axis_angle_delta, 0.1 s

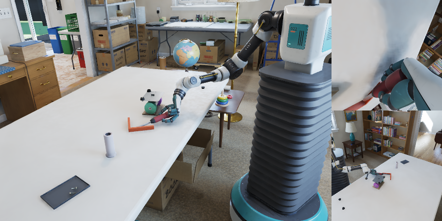R 557 -412 38, 93 -23 -29, 2 81 -59, 22, tips 16 30 124, 24 65 125, 7 68 125, -10 43 56, -22 42 51. Base. Camera 1286 648 682, -52 -74 -43, -80 59 -4

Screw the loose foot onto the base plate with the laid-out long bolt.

position: 0.0 0.0 0.1; gripper: 0.7; thumb: 0.0 1.8 -0.6; index: -0.1 -0.8 -0.3; middle: -0.1 -1.2 -0.5; ring: 0.0 0.0 0.0; little: 0.0 0.0 0.0
base: 0.0 0.0 0.0
